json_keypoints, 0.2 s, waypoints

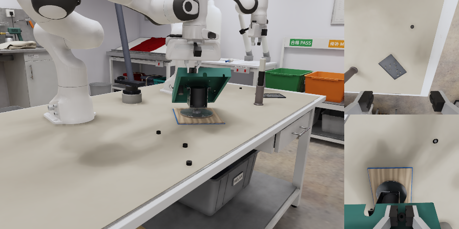R 443 -96 212, 3 -6 -100, -72 -70 2, 10. L 339 679 291, 0 0 -100, -7 100 0, 80. Camera 1067 -962 345, -61 74 -28, 77 64 2
{"right": {"points": [438.7, -88.0, 332.1, 453.6, -85.1, 212.1, 432.0, -106.1, 212.7]}, "left": {"points": [339.0, 679.0, 410.5, 335.4, 728.7, 290.4, 342.3, 628.9, 290.6]}}

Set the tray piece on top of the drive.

{"right": {"points": [456.2, -107.2, 304.3, 458.7, -97.4, 184.3, 444.4, -111.4, 184.6]}, "left": {"points": [338.9, 679.2, 410.6, 335.3, 728.8, 290.5, 342.2, 629.1, 290.7]}}
